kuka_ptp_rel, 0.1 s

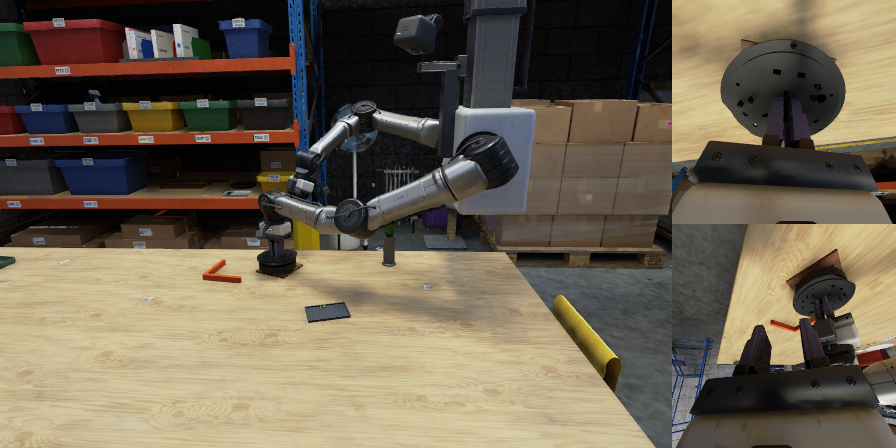R joints 106 38 -124 98 -90 41 -159, 599 -172 181, 33 27 -91, -64 77 0, 38. L joints 58 -11 -41 42 29 -96 -80, 636 -36 65, -1 0 -100, 91 -43 -1, 7. Torso joints 304. Base. Camera 324 1267 583, 8 -95 -31, -100 -8 -3

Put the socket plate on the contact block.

L: PTP_REL {A1 -0.17, A2 0.13, A3 -0.15, A4 0.35, A5 -0.09, A6 0.03, A7 -0.12}
L: GRIP(0.0)
